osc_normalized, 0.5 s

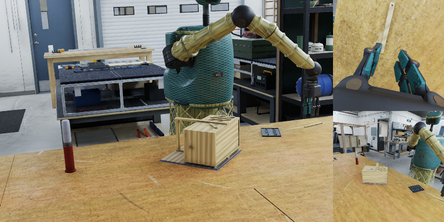R 575 373 90, 0 -1 -100, 99 14 0, 40. Base. Camera 2355 -1064 626, -92 31 -22, 33 94 -5

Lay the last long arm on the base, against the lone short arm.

[-0.163, 0.219, -0.128, 0.008, -0.005, 0.065, 0.28, 0.000, 0.000, 0.000]
